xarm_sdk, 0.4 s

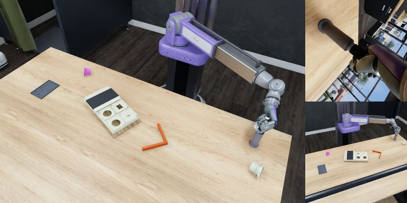R 594 616 151, 76 -58 -29, 50 81 -32, 0, tips 35 64 102, 19 34 79, 5 29 75, -8 26 69, -19 29 65. Base. Camera 1429 524 1021, -63 -33 -71, -47 88 1
arm.set_servo_cartesian([594.2, 616.2, 151.4, -132.6, 64.4, -167.3])
arm.set_gripper_position(0)
arm.move_thumb(35.1, 64.1, 101.6)
arm.move_index(19.3, 34.0, 79.2)
arm.move_middle(5.3, 28.8, 74.5)
arm.move_ring(-7.9, 26.1, 69.2)
arm.move_little(-19.0, 28.8, 65.1)
base.move(0.0, 0.0, 0.0)

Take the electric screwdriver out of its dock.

arm.set_servo_cartesian([594.1, 615.7, 155.1, -132.9, 64.4, -167.6])
arm.move_thumb(32.9, 70.7, 97.2)
arm.move_index(19.3, 31.1, 69.3)
arm.move_middle(6.3, 28.8, 72.3)
arm.move_ring(-8.5, 26.1, 66.2)
arm.move_little(-17.0, 28.8, 63.0)
